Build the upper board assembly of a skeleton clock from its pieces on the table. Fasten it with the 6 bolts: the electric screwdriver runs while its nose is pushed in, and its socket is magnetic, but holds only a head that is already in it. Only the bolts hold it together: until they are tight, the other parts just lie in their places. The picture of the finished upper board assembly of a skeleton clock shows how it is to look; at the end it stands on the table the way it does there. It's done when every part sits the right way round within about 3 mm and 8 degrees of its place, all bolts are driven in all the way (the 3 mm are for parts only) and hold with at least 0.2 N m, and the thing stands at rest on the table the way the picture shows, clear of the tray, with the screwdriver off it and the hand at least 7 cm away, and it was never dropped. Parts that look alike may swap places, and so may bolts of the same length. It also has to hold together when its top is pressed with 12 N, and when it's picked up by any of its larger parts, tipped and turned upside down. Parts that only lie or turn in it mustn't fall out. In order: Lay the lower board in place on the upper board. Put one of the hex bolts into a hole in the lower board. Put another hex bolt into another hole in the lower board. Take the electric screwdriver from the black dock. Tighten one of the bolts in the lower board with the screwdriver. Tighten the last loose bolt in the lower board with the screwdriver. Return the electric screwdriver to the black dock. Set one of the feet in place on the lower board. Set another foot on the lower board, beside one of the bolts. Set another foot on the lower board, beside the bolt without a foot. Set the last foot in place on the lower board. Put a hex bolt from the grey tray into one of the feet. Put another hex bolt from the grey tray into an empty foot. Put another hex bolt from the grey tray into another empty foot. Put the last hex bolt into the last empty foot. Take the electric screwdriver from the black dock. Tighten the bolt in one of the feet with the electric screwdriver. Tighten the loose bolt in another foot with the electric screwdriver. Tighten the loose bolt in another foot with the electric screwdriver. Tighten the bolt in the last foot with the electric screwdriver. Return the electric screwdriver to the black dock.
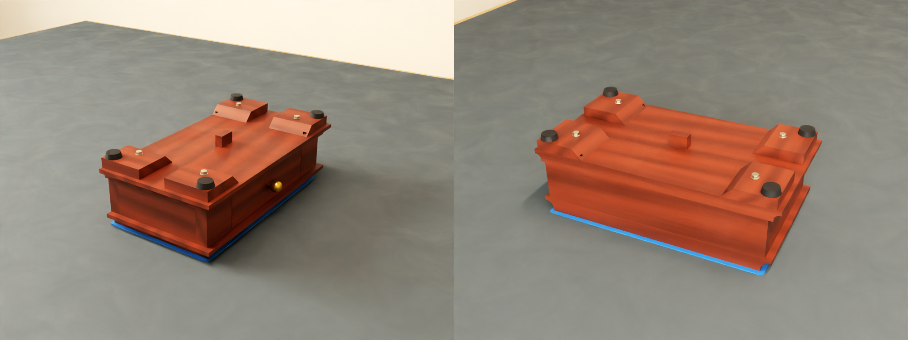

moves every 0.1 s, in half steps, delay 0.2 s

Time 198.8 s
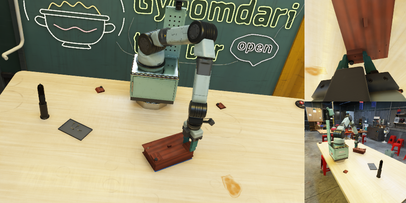C538 R570772519500600501453499588045e569647566

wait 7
R500504500500500500514
R500504500500500500509
hold
hold
hold
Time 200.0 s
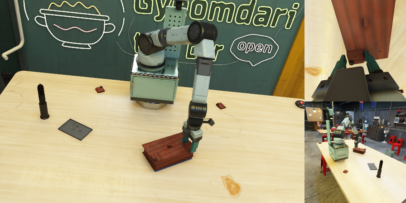C538 R570773519500600501453499588059e569647566

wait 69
R500488500
R500470502500500500510
R509454515
R519446534
